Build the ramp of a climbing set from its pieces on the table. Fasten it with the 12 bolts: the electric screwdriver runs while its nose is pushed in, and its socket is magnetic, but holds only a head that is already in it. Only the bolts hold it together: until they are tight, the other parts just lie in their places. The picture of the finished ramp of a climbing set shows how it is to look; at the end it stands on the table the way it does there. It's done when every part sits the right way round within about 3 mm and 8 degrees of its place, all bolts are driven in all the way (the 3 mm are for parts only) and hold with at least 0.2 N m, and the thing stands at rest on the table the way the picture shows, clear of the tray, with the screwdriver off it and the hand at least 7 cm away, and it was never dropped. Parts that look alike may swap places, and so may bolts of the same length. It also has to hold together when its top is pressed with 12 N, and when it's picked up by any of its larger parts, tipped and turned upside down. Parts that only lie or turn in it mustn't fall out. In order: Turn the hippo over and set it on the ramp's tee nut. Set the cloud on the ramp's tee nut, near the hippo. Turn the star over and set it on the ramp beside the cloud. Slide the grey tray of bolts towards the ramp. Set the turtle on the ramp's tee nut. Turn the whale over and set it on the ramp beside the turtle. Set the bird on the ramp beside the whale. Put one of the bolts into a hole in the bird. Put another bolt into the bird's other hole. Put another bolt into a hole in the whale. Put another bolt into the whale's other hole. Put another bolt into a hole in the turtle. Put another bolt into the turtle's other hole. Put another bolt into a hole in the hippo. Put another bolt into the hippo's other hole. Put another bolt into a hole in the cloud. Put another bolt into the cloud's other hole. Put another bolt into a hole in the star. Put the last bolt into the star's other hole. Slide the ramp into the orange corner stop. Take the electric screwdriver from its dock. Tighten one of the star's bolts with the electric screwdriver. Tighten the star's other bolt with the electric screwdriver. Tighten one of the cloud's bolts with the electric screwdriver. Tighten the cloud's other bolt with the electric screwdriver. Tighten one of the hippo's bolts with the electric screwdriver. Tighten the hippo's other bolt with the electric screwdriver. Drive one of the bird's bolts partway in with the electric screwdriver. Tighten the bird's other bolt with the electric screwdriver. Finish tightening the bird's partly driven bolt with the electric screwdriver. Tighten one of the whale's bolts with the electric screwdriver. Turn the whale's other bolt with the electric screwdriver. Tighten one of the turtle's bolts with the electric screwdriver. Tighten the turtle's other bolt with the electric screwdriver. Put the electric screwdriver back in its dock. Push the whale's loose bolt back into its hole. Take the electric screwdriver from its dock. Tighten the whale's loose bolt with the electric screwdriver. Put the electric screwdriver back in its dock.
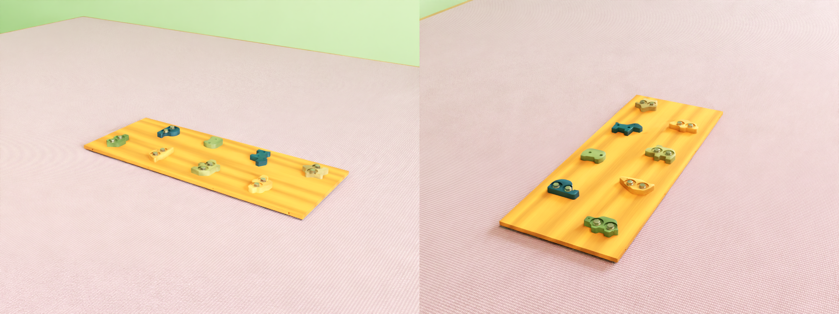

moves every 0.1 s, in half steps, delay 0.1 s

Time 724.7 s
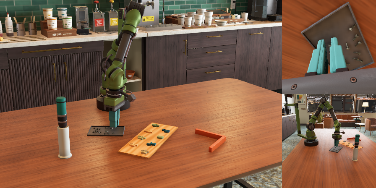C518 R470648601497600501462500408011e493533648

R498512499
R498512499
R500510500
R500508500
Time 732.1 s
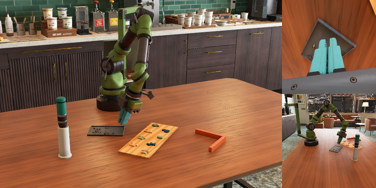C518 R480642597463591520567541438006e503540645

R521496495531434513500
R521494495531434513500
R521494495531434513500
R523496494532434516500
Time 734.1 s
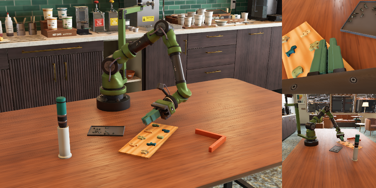C518 R502640592427533441440509579006e525554662

R503512499504488509500
R502510501
R503506499
R501504498
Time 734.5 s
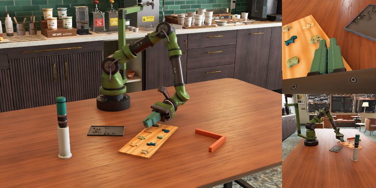C518 R504643592431531435431500573006e527557663

hold
hold
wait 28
R502502501
R502506501
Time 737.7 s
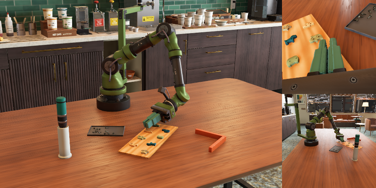C518 R504643592431531435432500573006e527557663

R500506500
R500506500
R500506500
hold
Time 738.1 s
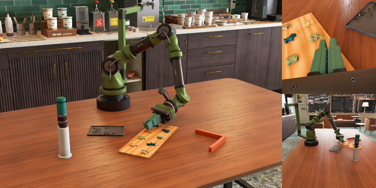C518 R504645592431531435432500573006e528558663

R500504500
R500504500
hold
hold
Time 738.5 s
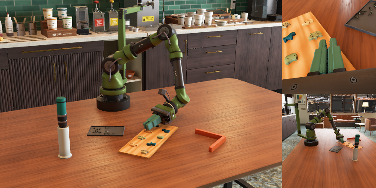C518 R504645592431531435432500573006e528559663

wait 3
Re505504512
hold
R500502500
hold
R500502500
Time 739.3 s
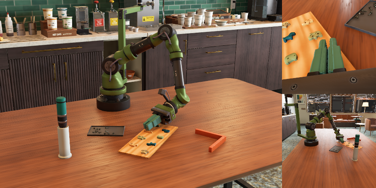C518 R504646592431531435432500573006e529559664

hold
hold
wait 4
Re502502505
hold
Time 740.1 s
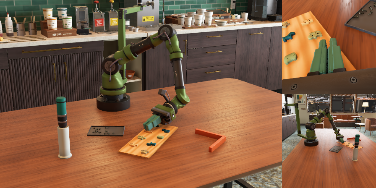C518 R504646592431531435432500573006e529560664

hold
hold
hold
R500500500500500500516
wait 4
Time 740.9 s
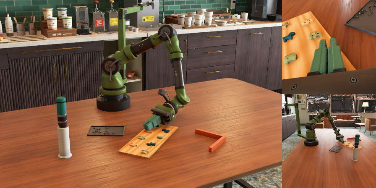C518 R504646592431531435432500573011e529560665

hold
hold
hold
hold
